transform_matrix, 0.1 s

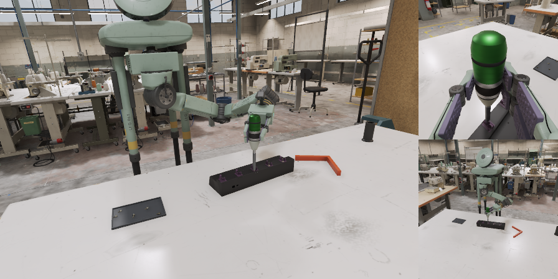R 664 197 181, 67 -67 -32, -71 -71 1, 37. Base. Camera 1264 -204 429, -87 36 -34, 40 92 -6
matrix: 0.227 -0.708 0.669 0.664 -0.219 -0.706 -0.674 0.197 0.949 0.006 -0.315 0.181; gripper: 0.037
base: 0.000 0.000 0.000

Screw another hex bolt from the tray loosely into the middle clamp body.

matrix: 0.229 -0.709 0.667 0.665 -0.220 -0.705 -0.674 0.198 0.948 0.007 -0.318 0.181; gripper: 0.020
